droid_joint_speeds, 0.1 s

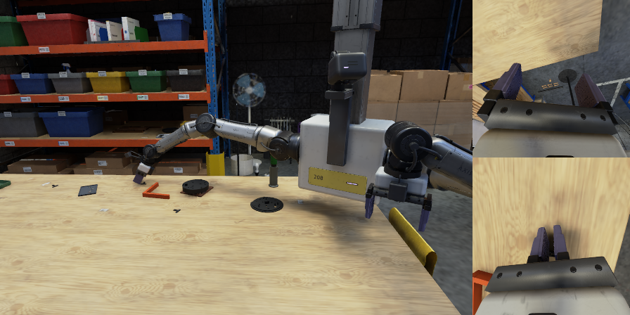R joints -6 102 -54 47 -19 31 -27, 240 -952 20, 35 -40 -85, -75 -66 0, 12. L joints 92 46 -63 112 103 -116 69, 449 224 247, 0 0 -100, 0 100 0, 94. Torso joints 150. Base. Camera 1131 264 583, -79 -53 -31, -55 83 -3

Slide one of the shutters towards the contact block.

[0.16, 0.31, -0.53, 0.49, 0.22, 0.18, -0.04, 0.87, 0.00, 0.00, 0.00, 0.00, 0.00, 0.00, 0.00, 0.00, 0.000, 0.000, 0.000, 0.00]
